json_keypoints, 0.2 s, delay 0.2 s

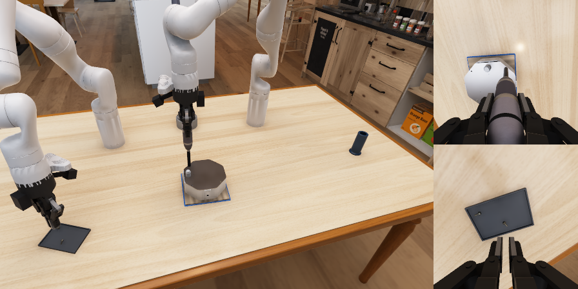R 505 -460 855, 13 -2 -99, 71 70 8, 8. L 357 -59 985, 1 -1 -100, -99 17 -1, 32. Camera 1028 -170 1438, -76 24 -61, 28 96 2
{"right": {"points": [488.9, -456.7, 973.9, 494.9, -469.5, 853.9, 514.7, -449.8, 856.0]}, "left": {"points": [356.5, -58.0, 1104.7, 331.4, -54.3, 984.5, 383.1, -63.1, 984.9]}}

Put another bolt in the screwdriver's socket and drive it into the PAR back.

{"right": {"points": [476.9, -454.4, 964.3, 501.6, -473.4, 847.5, 512.3, -446.4, 849.0]}, "left": {"points": [356.6, -57.9, 1100.8, 336.0, -55.1, 980.7, 377.9, -62.2, 980.9]}}
